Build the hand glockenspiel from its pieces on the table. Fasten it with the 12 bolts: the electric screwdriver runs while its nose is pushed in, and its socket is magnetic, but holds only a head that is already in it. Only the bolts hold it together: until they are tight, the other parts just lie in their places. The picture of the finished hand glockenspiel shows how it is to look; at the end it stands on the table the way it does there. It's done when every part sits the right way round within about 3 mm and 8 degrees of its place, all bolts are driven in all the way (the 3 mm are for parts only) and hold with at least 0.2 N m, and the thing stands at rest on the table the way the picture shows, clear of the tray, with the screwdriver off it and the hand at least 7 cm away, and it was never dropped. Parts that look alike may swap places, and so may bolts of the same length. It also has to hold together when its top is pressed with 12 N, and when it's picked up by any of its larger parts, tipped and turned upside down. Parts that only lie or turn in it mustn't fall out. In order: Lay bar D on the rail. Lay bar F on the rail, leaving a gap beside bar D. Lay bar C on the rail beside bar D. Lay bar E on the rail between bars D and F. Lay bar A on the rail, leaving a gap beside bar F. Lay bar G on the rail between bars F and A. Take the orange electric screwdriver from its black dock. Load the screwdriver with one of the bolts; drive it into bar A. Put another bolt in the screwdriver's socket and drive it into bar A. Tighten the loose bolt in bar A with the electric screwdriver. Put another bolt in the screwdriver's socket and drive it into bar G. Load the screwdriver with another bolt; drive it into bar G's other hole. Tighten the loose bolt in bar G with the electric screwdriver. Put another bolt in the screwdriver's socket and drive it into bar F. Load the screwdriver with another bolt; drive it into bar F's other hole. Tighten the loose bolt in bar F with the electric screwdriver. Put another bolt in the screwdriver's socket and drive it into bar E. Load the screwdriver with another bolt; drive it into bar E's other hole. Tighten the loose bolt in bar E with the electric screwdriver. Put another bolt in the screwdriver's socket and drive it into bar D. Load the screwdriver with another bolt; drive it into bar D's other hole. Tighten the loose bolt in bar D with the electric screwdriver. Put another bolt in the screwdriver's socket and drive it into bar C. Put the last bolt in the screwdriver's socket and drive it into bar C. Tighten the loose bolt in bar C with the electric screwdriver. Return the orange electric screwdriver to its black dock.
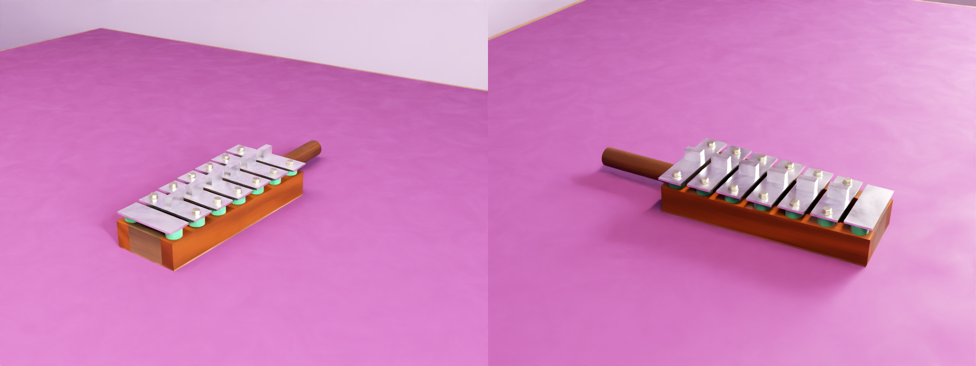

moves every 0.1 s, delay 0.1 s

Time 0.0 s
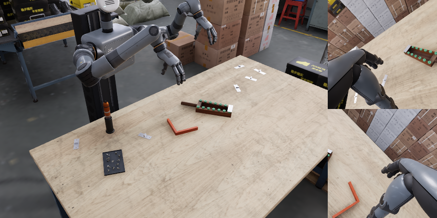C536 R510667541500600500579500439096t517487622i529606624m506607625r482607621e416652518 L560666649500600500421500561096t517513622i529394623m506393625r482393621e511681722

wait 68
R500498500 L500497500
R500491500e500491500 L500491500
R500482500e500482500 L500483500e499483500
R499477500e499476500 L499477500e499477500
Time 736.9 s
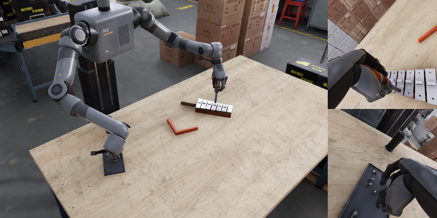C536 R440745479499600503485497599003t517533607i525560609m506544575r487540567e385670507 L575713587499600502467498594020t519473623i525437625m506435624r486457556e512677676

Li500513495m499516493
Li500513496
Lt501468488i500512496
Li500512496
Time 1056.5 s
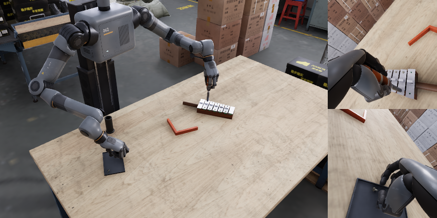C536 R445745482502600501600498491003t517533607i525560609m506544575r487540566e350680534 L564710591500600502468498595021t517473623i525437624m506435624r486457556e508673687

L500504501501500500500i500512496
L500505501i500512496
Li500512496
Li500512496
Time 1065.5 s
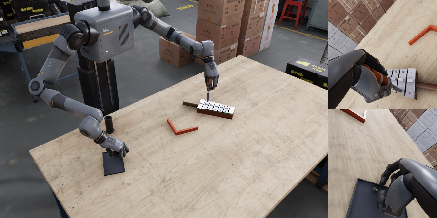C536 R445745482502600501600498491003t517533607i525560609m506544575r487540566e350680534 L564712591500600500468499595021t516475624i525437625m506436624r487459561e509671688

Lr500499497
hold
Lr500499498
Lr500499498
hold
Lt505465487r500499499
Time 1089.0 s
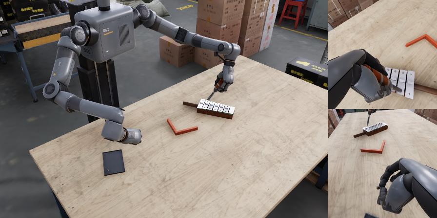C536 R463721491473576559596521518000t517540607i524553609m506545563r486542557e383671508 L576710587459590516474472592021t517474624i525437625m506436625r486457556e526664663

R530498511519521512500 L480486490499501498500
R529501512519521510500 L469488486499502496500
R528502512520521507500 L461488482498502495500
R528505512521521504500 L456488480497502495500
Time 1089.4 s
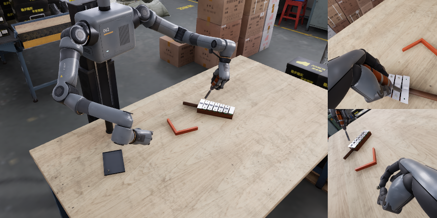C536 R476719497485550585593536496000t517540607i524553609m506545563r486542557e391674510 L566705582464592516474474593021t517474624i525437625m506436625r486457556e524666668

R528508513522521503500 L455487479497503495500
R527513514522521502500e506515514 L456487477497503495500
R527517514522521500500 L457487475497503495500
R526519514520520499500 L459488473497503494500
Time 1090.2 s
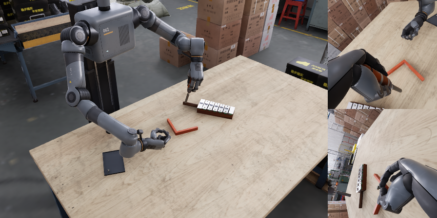C536 R500728511535494593583547472000t517540607i524553609m506545563r486542557e397688525 L531695558482598509479487597021t517474624i525437625m506436625r486457556e521671661

R508497517501502499500 L470489462497503495500
R504497512 L472488460497503494500
L474487458496503494500
R500500501 L474487458496503495500
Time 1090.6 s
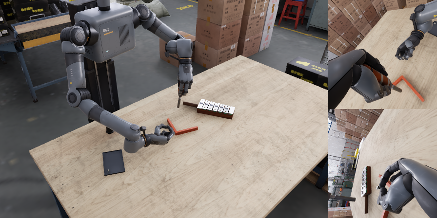C536 R504727517538491592583547470000t517540607i524553609m506545563r486542557e395690528 L518690541491599506482492598021t517474623i525437625m506436625r486457556e522671644

L475488460496502495500
L477491464497502495500
L481495469497502496500
L487501478
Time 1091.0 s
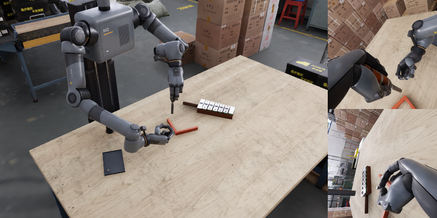C536 R504727517538492592583547470000t517540607i524553609m506545563r486542557e395690528 L508686524498600502485498599021t517474623i525437625m506436625r486457556e520669629

L493509489498501499500
L498510497
hold
hold
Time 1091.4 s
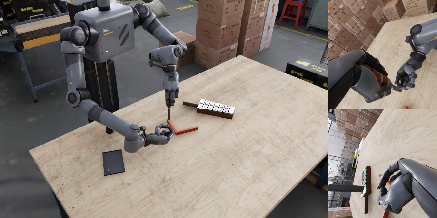C536 R504727517538492592583547470000t517540607i524553609m506545563r486542557e395690528 L505689519500600500486500599021t517474623i525437625m506436625r486457556e519670627

hold
hold
hold
hold
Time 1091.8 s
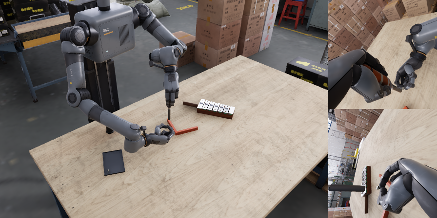C536 R504727517538492592583547470000t517540607i524553609m506545563r486542557e395690528 L505689519500600500486500599021t517474623i525437625m506436625r486457556e519671627

hold
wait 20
L499501499501499500500
L498504496
L497506493501500500500
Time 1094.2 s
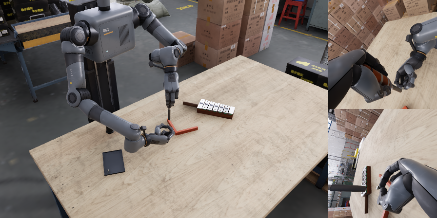C536 R504727517538492592583547470000t517540607i524553609m506545563r486542557e395690528 L505690518499600501485499599021t517474623i525437625m506436625r486457556e519671626

L497508491502500500500
L498509493
L498508497
L499506500
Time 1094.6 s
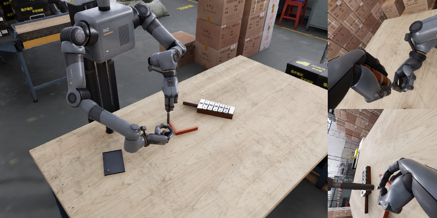C536 R504727517538492592583547470000t517540607i524553609m506545563r486542557e395690528 L504694515499600503485497599021t517474623i525437625m506436625r486457556e517671624

L500504500
L501502500
L501501499
L501500500
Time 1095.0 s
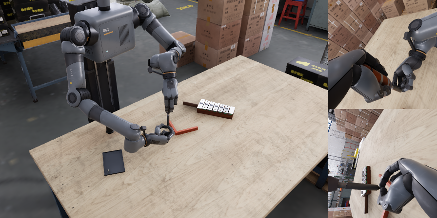C536 R504727517538492592583547470000t517540607i524553609m506545563r486542557e395690528 L504696515499600503485497599021t517474623i525437625m506436625r486457556e517671624

L501499502
L500499503
L498500502
L497500501
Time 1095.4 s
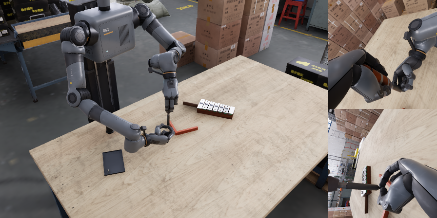C536 R504727517538492592583547470000t517540607i524553609m506545563r486542557e395690528 L504695516499600502485498599021t517474623i525437625m506436625r486457556e517671624

L497500499
L498499498
L500499498
L502500499
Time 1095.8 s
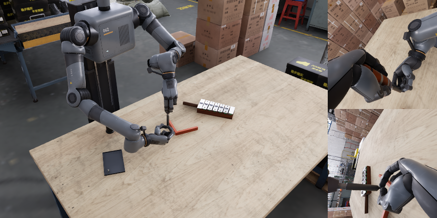C536 R504727517538492592583547470000t517540607i524553609m506545563r486542557e395690528 L504695515500600503485497599021t517474623i525437625m506436625r486457556e517671624

R500499501 L502499500
L502499501
L501499502
L499499502500504499500
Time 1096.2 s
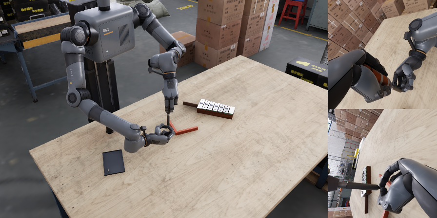C536 R504727517538491592583547470000t517540607i524553609m506545563r486542557e395690528 L504695515499600503485497599021t517474623i525437625m506436625r486457556e517671624

L499499501500512499500
L499500500500520500500
L500500500500527500500
L500499501500531500500
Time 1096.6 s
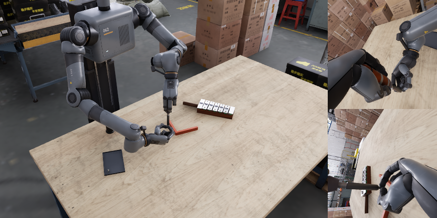C536 R504727517538492592583547470000t517540607i524553609m506545563r486542557e395690528 L504695515501600503514497599021t517474623i525437625m506436625r486457556e520668624

L500499501500532500500
L499499501500531500500
L500499500500529501500
hold
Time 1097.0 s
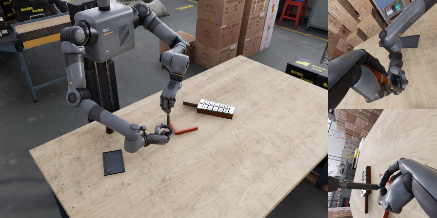C536 R504727517538492592583547470000t517540607i524553609m506545563r486542557e395690528 L504695516502600503557497582021t517474623i525437625m506436625r486457556e522662621

L499499500500493500500
L499499500500475500500
L499499501499467500500
L500500501499464500500
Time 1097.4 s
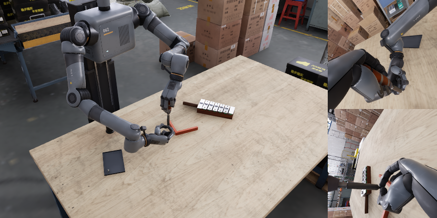C536 R504727517538492592583547470000t517540607i524553609m506545563r486542557e395690528 L504695516501600503532497595021t517474623i525437625m506436625r486457556e521665624

L500500500500463500500
L500500499500464500500
L500500499500466499500
L499500500500472499500
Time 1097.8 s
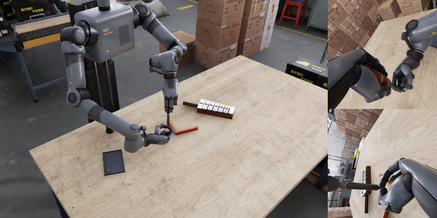C536 R504727517538492592583547470000t517540607i524553609m506545563r486542557e395690528 L504695515499600503479497598021t517474623i525437625m506436625r486457556e517671624

L499500500500479499500
L500500500500491500500
L501500500500505500500
L501500501500513500500
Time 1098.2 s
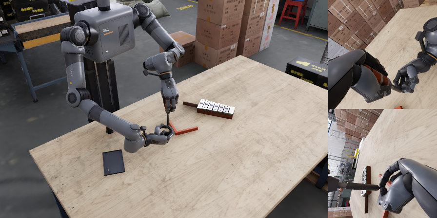C536 R504727517538492592583547470000t517540607i524553609m506545563r486542557e395690528 L504695515499600502465497594021t517474623i525437625m506436625r486457556e515672622

L501499502500515500500
L500499502500513500500t505465486
L499499501500509499500
L498500500500506499500
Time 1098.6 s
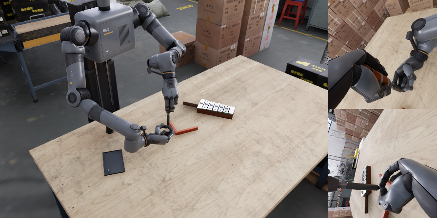C536 R504727517538492592583547470000t517540607i524553609m506545563r486542557e395690528 L504695516500600502483498599021t517474623i525437625m506436625r486457556e518671624

L498500499
L499499499
L500499499
L501499500
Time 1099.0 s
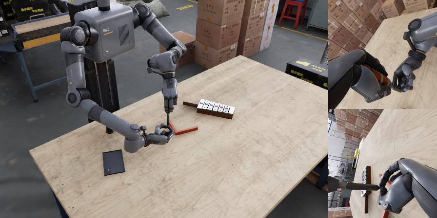C536 R504727517538492592583547470000t517540607i524553609m506545563r486542557e395690528 L504695515500600503486497599021t517474623i525437625m506436625r486457556e518670624

hold
hold
L500500501
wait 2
L500499500500500500500
hold
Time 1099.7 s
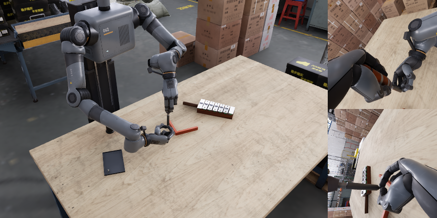C536 R504727517538492592583547470000t517540607i524553609m506545563r486542557e395690528 L504695515500600503486497599021t517474623i525437625m506436625r486457556e518670624

hold
Le467531494
hold
hold
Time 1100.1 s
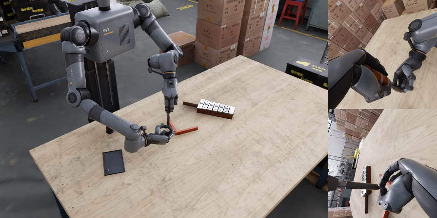C536 R504727517538492592583547470000t517540607i524553609m506545563r486542557e395690528 L504695515499600503486497599021t517474623i525437625m506436625r486457556e509678622

Ri500496498m500500501r500500501
Rm500500502 L501500501
Rr500500502
hold
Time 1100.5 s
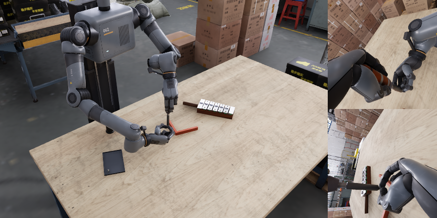C536 R504727517538492592583547470000t517540607i524553609m506545565r487542558e395690528 L504695515500600503486497599021t517474623i525437625m506436625r486457556e509678622

hold
Rm500499501
hold
hold
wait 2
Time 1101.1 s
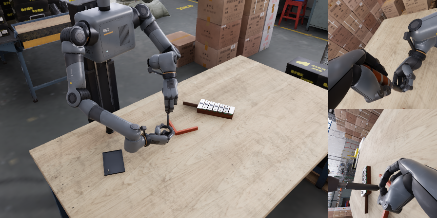C536 R504727517538492592583547470000t517540607i524553609m506544566r487542559e395690528 L504695515500600503486497599021t517474623i525437625m506436625r486457556e509678622

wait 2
L499499501
hold
L499500502
L498499502
L498499500
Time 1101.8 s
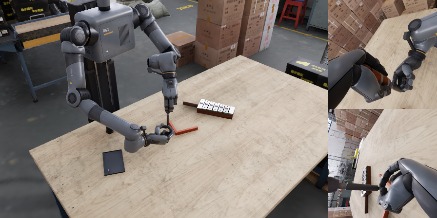C536 R504727517538492592583547470000t517540607i524553609m506544566r487542559e395690528 L504695516500600503486497599021t517474623i525437625m506436625r486457556e509678623

hold
L500499498
L501499498i499516494
L502499499
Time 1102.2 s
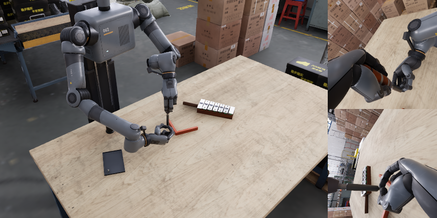C536 R504727517538492592583547470000t517540607i524553609m506544566r487542559e395690528 L504695515500600503486497599021t517474623i525437625m506436625r486457556e509678622

L502500501
L502499502
L500499503
L498500503
